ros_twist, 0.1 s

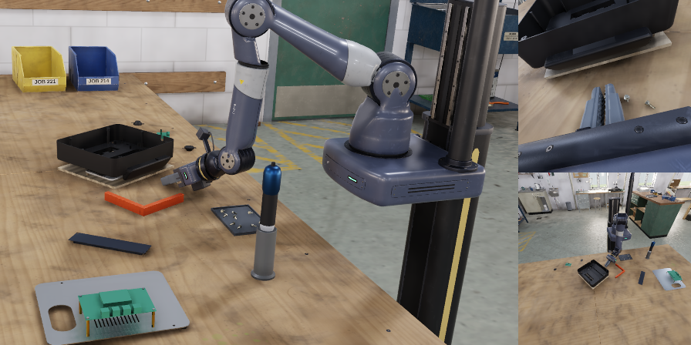R 511 -240 14, 52 -72 -47, -81 -59 0, 6. Base. Camera 1024 1420 664, -39 -86 -33, -92 39 8

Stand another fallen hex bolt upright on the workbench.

twist: {linear: {x: -0.001, y: 0.004, z: 0.014}, angular: {x: 0.00, y: 0.00, z: 0.00}}
gripper: {position: 0.004}
cmd_vel: {linear: {x: 0.000, y: 0.000}, angular: {z: 0.00}}
